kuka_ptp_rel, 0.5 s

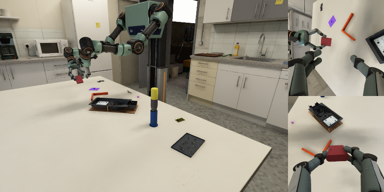R joints 36 6 53 46 -93 -7, 593 -141 928, -3 66 -75, 100 6 1, 39, tips 0 -28 145, 12 27 147, -12 28 147. L joints 41 -4 57 41 -99 -75, 606 42 1008, -8 -69 -72, -13 72 -68, 74, tips 0 46 146, 12 -45 147, -12 -45 147. Torso joints 834. Base. Camera 954 1112 1221, -59 -73 -35, -78 63 0

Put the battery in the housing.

R: PTP_REL {A1 7.41, A2 -8.68, A3 -6.28, A4 -1.09, A5 -1.48, A6 9.42}
R: GRIP(23.6)
L: PTP_REL {A1 -0.21, A2 -0.24, A3 -0.06, A4 -0.09, A5 0.48, A6 -0.32}
L: GRIP(74.3)
